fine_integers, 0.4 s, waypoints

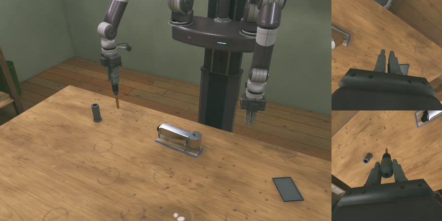R 480 -327 289, 1 0 -100, 34 94 0, 34. L 352 289 173, 0 0 -100, -32 95 0, 13. Base. Camera 1332 421 861, -72 -40 -56, -48 88 -1
48048,-32666,28907,5351,30900,22,3417,35241,28895,17260,-5139,30972,55,1253,0,0,0

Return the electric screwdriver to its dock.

48391,-42408,29062,8317,30186,-105,0,35219,28871,17272,-5138,30973,54,1253,2,1,2
